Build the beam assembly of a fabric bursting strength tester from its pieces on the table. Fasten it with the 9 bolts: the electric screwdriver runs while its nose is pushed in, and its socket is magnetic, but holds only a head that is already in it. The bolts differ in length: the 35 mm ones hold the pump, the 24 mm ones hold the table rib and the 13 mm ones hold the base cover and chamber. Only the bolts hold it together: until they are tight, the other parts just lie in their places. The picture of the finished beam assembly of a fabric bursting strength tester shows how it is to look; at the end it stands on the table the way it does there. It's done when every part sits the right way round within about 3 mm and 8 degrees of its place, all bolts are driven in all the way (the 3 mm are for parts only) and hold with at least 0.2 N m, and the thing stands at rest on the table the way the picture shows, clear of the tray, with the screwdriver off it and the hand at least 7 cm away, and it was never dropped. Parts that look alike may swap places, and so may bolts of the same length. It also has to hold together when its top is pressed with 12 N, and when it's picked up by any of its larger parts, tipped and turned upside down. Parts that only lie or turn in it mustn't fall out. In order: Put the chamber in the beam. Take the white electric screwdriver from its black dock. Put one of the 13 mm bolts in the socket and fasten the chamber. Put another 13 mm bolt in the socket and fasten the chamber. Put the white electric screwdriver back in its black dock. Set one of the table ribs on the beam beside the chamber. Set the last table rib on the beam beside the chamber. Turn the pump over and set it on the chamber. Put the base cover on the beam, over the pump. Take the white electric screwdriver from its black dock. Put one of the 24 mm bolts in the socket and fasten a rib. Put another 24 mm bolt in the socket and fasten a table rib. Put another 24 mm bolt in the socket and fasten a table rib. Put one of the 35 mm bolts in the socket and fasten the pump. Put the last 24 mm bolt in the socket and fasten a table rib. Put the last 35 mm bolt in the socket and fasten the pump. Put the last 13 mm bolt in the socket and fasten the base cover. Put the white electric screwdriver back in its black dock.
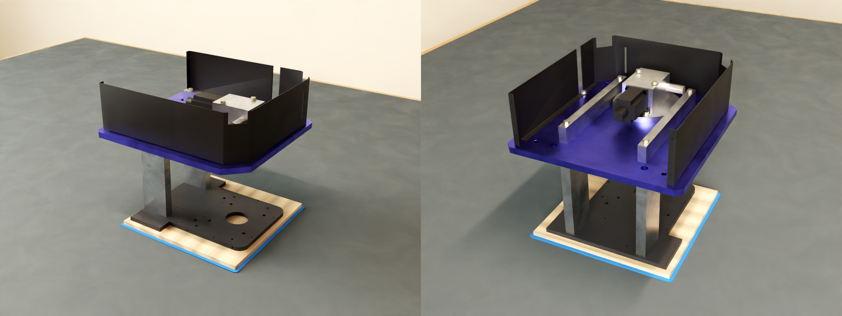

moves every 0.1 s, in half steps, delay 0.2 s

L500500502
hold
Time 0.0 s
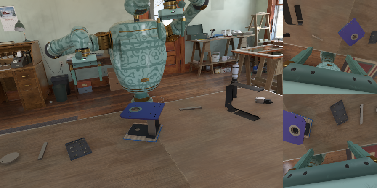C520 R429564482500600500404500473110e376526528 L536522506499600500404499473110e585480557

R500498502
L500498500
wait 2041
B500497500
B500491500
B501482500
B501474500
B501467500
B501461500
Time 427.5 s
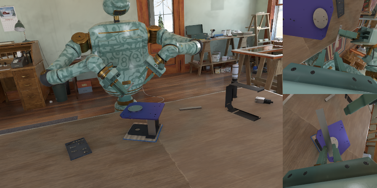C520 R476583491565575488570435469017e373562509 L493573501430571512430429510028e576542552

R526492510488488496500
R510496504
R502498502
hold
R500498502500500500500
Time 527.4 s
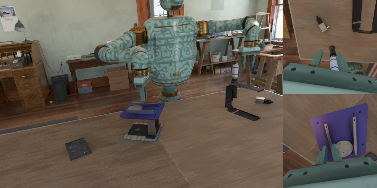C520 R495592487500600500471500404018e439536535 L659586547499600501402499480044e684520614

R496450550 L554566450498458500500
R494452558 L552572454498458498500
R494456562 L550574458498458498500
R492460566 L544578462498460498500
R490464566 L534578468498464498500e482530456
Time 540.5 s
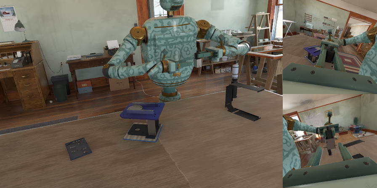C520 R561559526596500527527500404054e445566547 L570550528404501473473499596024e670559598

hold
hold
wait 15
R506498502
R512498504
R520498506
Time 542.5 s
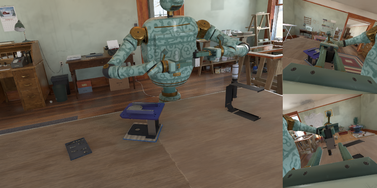C520 R562559526596500527527500404054e446566547 L570549528404500473473499596024e669560598

R526498510
R528498510
R528498510502500500500
R524498508
R520498506
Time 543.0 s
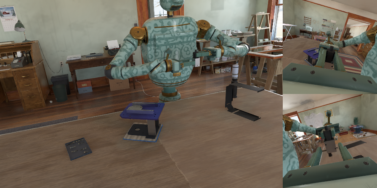C520 R568559528596500528528500404054e450568544 L570549528404500473473499596024e669560598

R514500504
R510500502
R506498502
R504498502
hold
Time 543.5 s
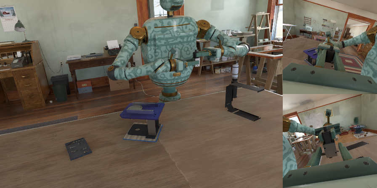C520 R572559529596500527527501404054e453569543 L570549528404500473473499596024e669560598

hold
R500500502500500500460
R500500502500500500460
R500498502500500500460
R500498502500500500490
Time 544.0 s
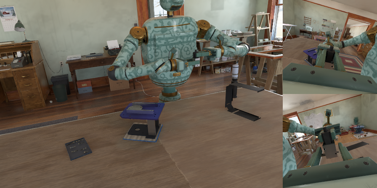C520 R573559529596500527527501404034e454569542 L570549528404500473473499596024e669560598

R500498502500500500490
R500500502500500500490
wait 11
L498498500500500500522
hold
L500500502
hold
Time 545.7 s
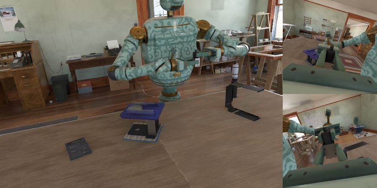C520 R573559529596500527527501404035e454569542 L569549528404500473473499596046e669560597

hold
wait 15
L502500502
L506498502
L512498504
L522498508
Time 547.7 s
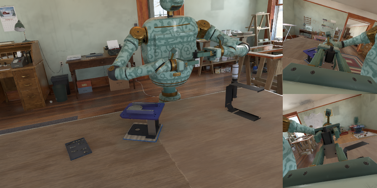C520 R573559529596500527527501404035e454569542 L570549528404500473473499596046e670560598

L530500510500500498500
L538502514502500492500
R496500500 L546508516504500484500
R492500498500500502500 L552514520508500474500
R486504492500500510500 L560518526510500462500
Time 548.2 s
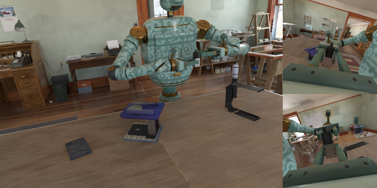C520 R573559529596500527527501404035e453569543 L578550531404505473473499596046e674555605

R478508486500500522500 L568518530512502454500
R474516480502502536500 L572522532514502452500
R472524470504504550500 L576524534514500450500
R474530464504506560500 L576526534514500450500
R476534460502508566500 L576526534514500448500
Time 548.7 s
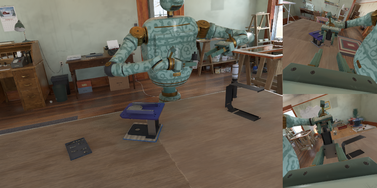C520 R568562525594520526525508404035e448555536 L596556539413543476473499596046e683537614

R478536454500510568500 L578526536514502448500
R478536454500514566500 L578524536516502448500
R478536454498518566500 L578522536516500448500
R478536454496518566500e564428460 L578520536514500448500
R478534454494520566500 L580520538514502448500
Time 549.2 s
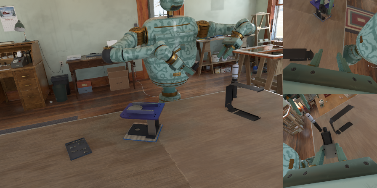C520 R561574512563576517503520402035e457534524 L619563549447584485472499596046e685528619

R480532454492520564500 L580520538516502448500
R482528458490520560500 L574516534514500452500
R486522464490518552500 L566512528512500458500
R490514476492514538500 L548508522510500466500
R494508486494508526500 L530506516506502476500
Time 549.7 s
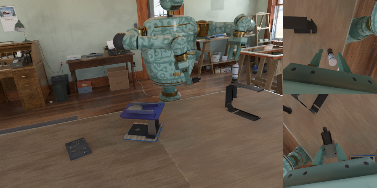C520 R556582500517599504478508403035e479519516 L638568558485599496472500596046e685524621

R498504494496504514500 L514504508504502488500
R500500500 L506502502502500496500
hold
R500498502 L498498502
hold
